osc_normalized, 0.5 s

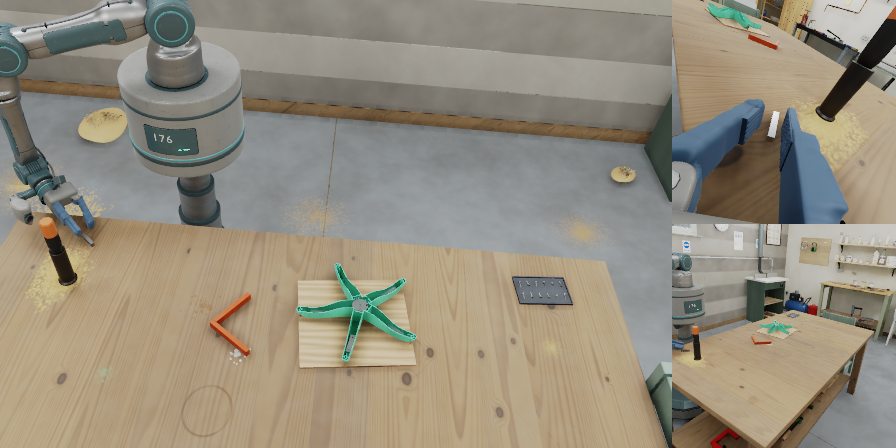R 354 -238 38, 63 72 -29, 77 -64 7, 26. Base. Camera 1512 493 1283, -71 -1 -70, -7 100 6

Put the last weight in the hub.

[0.006, 0.033, -0.078, 0.000, 0.000, 0.000, 0.42, 0.000, 0.000, 0.000]
